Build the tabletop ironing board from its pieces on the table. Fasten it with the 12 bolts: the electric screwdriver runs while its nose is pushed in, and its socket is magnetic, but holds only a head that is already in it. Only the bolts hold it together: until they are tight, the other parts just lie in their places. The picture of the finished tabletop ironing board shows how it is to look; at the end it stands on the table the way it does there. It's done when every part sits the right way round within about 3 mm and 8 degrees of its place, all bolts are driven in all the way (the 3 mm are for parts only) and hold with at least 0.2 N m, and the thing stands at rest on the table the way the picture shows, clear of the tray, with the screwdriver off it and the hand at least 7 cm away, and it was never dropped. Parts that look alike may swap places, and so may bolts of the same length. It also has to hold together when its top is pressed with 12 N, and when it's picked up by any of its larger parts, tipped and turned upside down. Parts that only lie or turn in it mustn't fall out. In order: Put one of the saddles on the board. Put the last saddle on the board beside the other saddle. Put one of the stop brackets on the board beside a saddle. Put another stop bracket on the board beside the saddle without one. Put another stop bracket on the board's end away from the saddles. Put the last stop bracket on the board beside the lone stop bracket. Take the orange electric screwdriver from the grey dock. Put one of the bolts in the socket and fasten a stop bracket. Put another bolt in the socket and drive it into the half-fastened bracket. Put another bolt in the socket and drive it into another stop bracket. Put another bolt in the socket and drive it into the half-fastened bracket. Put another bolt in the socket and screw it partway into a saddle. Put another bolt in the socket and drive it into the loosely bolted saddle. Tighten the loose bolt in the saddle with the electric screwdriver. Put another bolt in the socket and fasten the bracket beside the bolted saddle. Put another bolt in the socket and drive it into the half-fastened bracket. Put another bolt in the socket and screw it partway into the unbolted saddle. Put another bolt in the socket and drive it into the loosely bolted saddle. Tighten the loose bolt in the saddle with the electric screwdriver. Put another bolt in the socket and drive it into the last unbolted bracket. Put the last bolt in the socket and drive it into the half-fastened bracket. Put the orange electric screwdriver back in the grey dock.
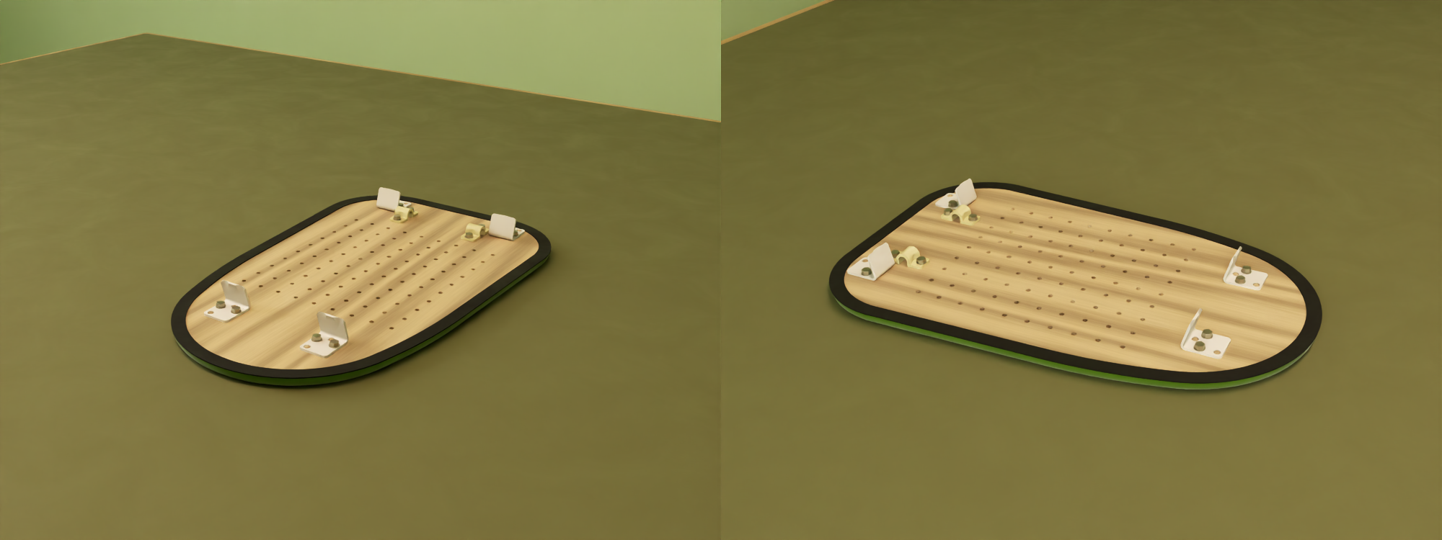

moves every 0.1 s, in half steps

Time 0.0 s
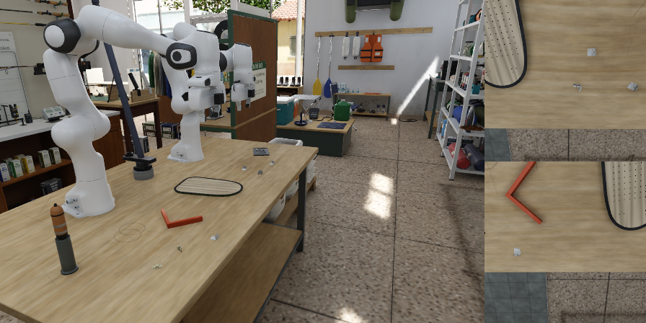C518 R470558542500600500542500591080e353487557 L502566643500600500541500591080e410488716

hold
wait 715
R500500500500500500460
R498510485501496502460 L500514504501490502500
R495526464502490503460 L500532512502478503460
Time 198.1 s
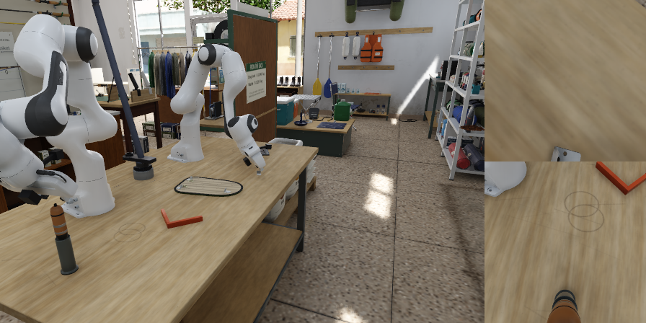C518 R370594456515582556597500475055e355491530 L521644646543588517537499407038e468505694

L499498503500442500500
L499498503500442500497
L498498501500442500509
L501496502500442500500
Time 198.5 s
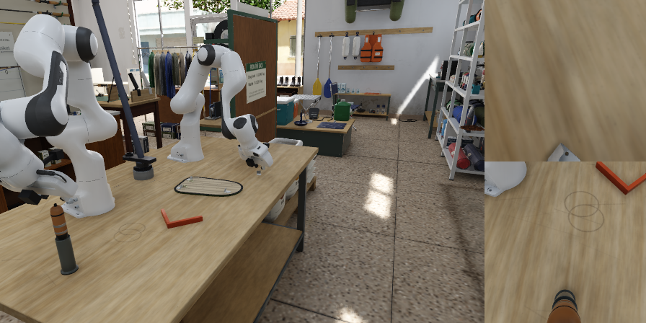C518 R370594456514582556597500475055e355491530 L521643646532589534574499433036e468506692

L499498503500444500497
L498498501502444499500
L498498501502444499500
L499498503500442500500
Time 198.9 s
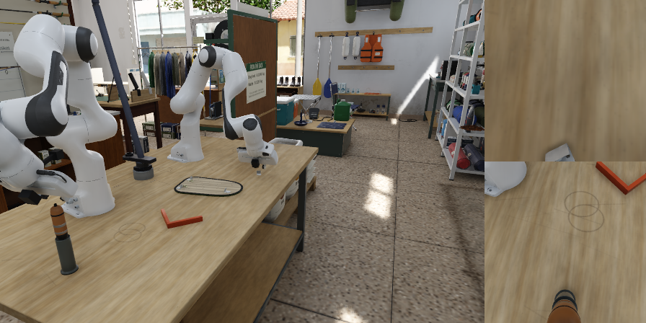C518 R370594456514582556597500475055e355491530 L521643647515588544595499470032e470508690

L499498503500444500500
L500498500500450500500
L500500500501460502500
L500500500501472502500
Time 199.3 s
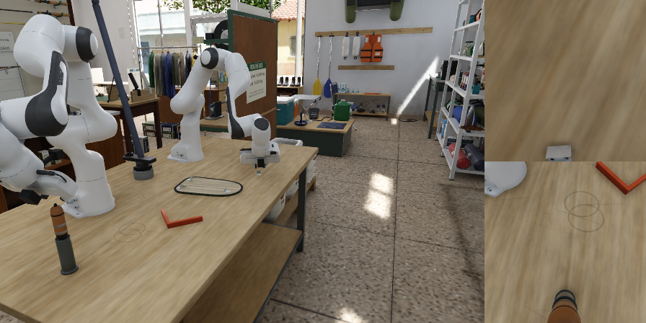C518 R370594456514582556597500475055e355491530 L521643647499588547600500502032e472511689

L500500500500486500504
hold
hold
L500500500500502500497
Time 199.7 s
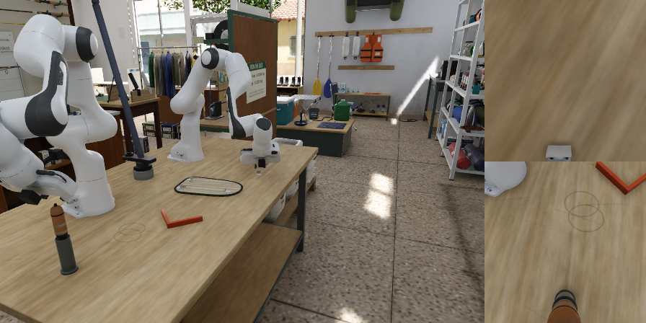C518 R370594456515582556597500475055e355491530 L521643647496588547600500508036e473511689

hold
hold
hold
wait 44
L496510500
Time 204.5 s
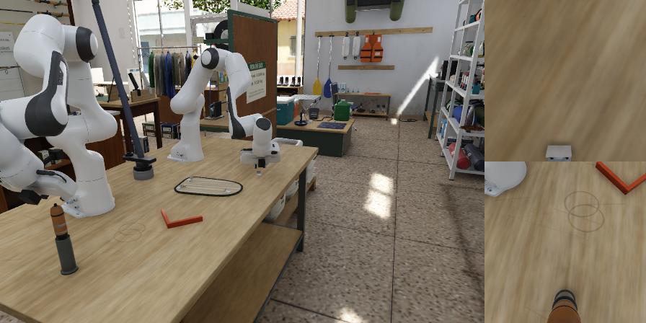C518 R370594456515582556597500475055e355491530 L521643647497588546600500508033e473511689

L493520500500502500500
L493524500e513512499
L497520499500502500500
L500518500
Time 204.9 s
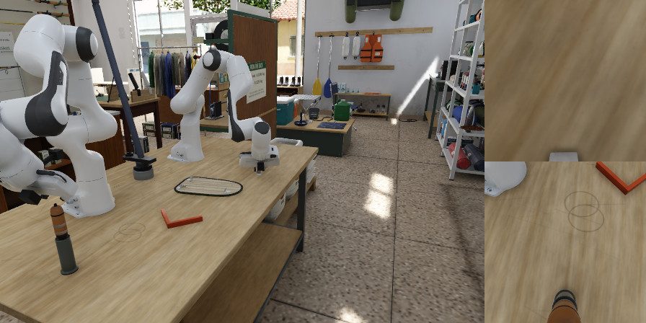C518 R370594456514582556597500475055e355491530 L520647647497588547600500506033e475513689

L499516498
L500512500
L500508500
hold
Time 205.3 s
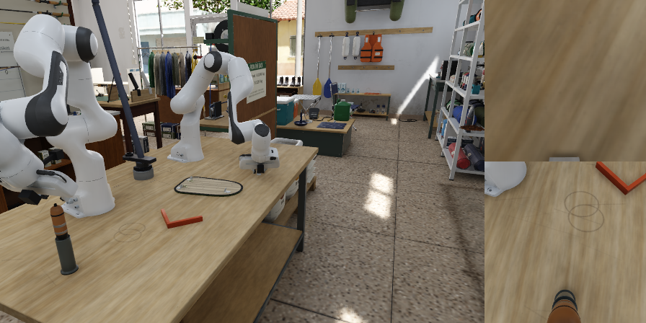C518 R370594456514582556597500475055e355491530 L520650647497588547600500506033e476515688

hold
L500500500500500500497
L500500500500500500496
L500500500500500500508
L500500500500500500497
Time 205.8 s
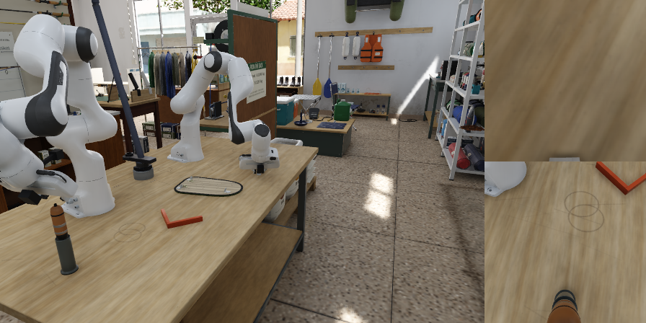C518 R370594456515582556597500475055e355491530 L520650647497588547600500506029e476515688

hold
hold
L500500500500500500497
hold
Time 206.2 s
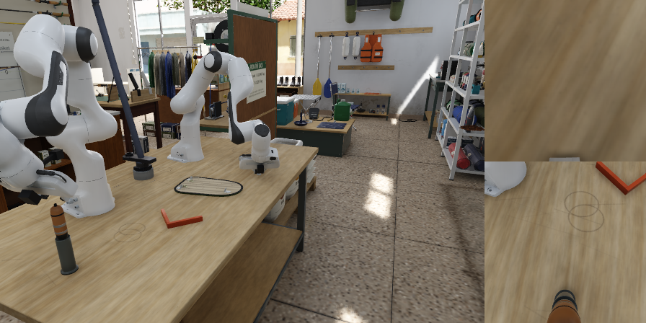C518 R370594456514582556597500475055e355491530 L520650647497588547600500506024e476515688

L500500500500500500497
hold
L500500500500500500497
hold
hold
L500500500500500500496
L500500500500500500508
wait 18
L500484500
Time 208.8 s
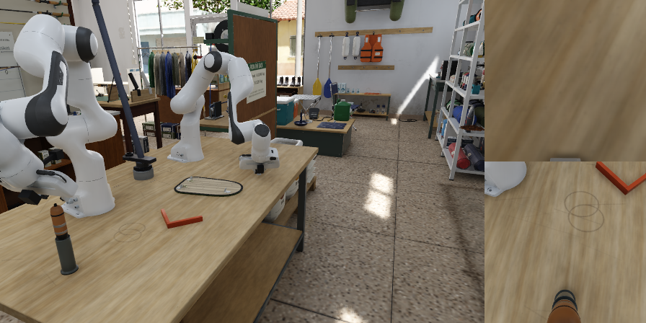C518 R370594456514582556597500475055e355491530 L520650647497588547600500506020e476515688

L499462498
L496446472500486500500
L489448442500468500500
L483460415503454501500
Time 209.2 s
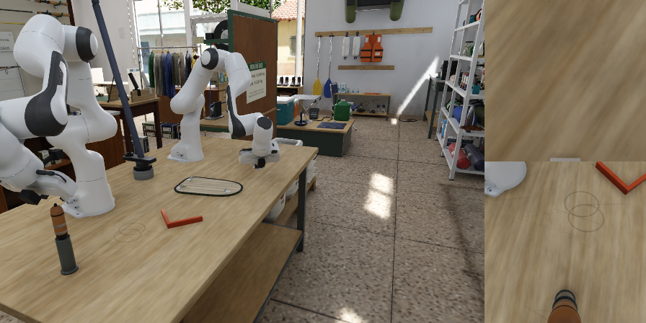C518 R370594456515582556597500475055e355491530 L518639639490589545598499522021e473512688

R500500500 L476476403503444501500
L465488400504438502500
L457488405503438501500
R500500500 L444490419501438502500
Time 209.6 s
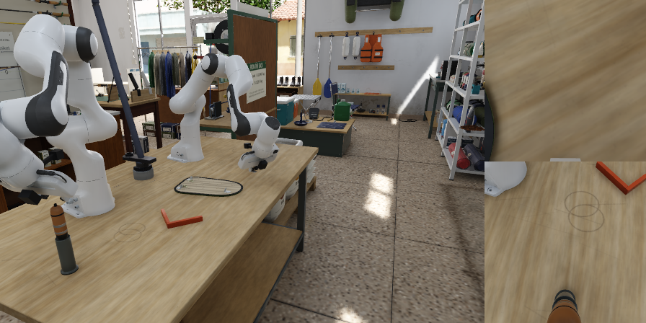C518 R370594456514582556597500475055e355491530 L510636618470587538578499563020e475518681

L429492433501436502500
L415498452499438503500
L405502467499440503500
L416510479499448503500
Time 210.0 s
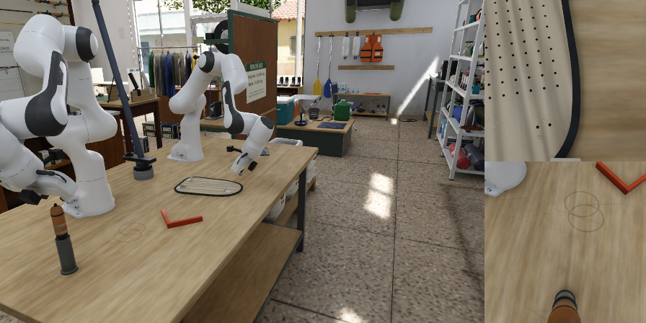C518 R370594456515582556597500475055e355491530 L492636608455587522541499591020e471516679

L436522486499462503500
L464530493498480501500
L487534498500492500500
L498526501500498500500
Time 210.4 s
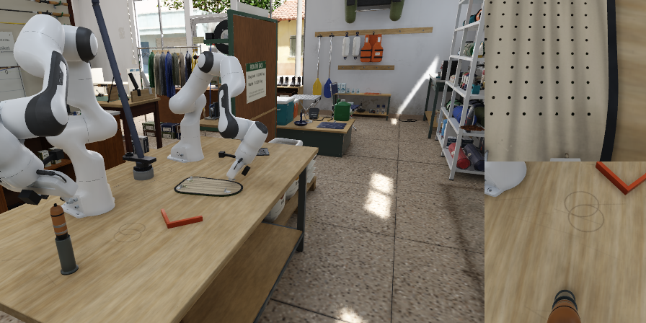C518 R370594456514582556597500475055e355491530 L485642607452586516528499596020e471516679

hold
hold
hold
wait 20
L500504500
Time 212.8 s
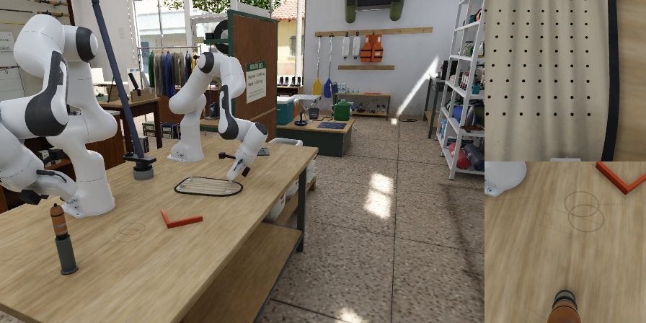C518 R370594456514582556597500475055e355491530 L486642607452586515529499596020e471517678

L502512499499500503500
L500516500
L500512500499500503500
L501508497
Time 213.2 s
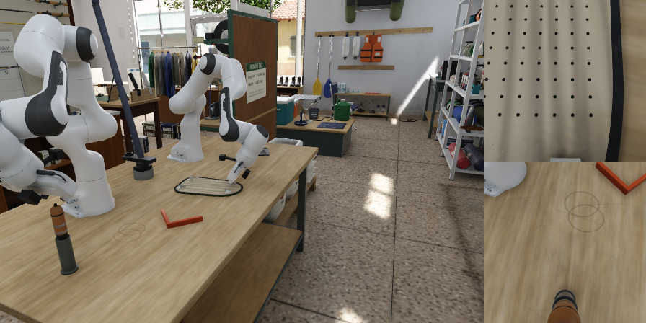C518 R370594456514582556597500475055e355491530 L486645607451586515529500596020e473519678

L502510499
hold
hold
hold
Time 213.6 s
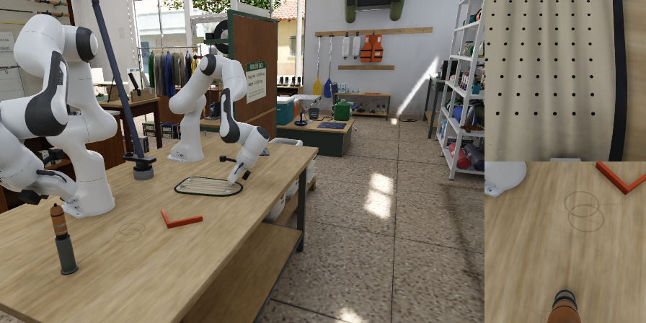C518 R370594456514582556597500475055e355491530 L486646607450586515529500596020e473520677

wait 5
L500502500
L500504500
hold
L500504500
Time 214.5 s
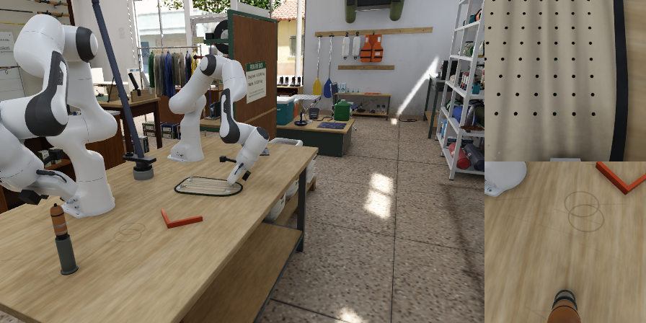C518 R370594456514582556597500475055e355491530 L486647607450586515529500596020e474520677

L500504500
hold
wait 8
L500502500502500499515
L500502500502500499508
